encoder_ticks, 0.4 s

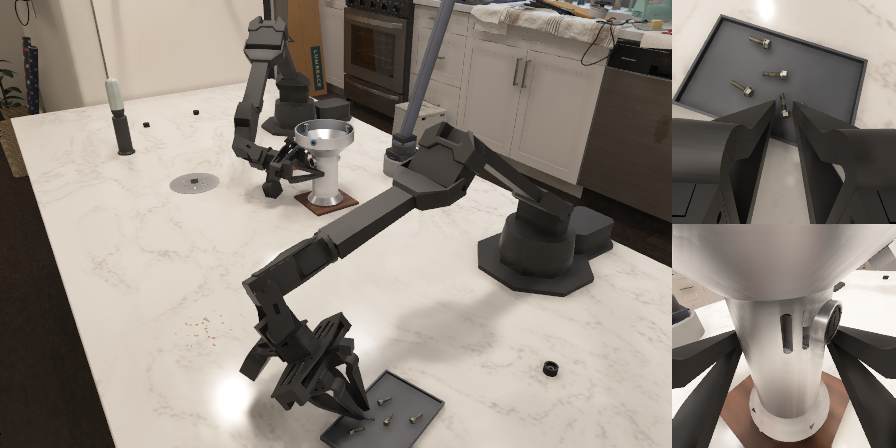R joints 47 44 86 89 80 -129, 262 35 83, -64 76 -13, 77 64 -1, 60. L joints -1 54 52 -33 98 126, 551 590 18, -37 53 -76, 82 57 0, 14. Camera 831 974 565, -47 -73 -49, -84 54 0
2577,2550,3024,3055,2960,586,60,2034,2664,2635,1675,3161,3477,14

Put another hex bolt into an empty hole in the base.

2577,2550,3024,3055,2960,586,56,2034,2664,2636,1675,3161,3477,17
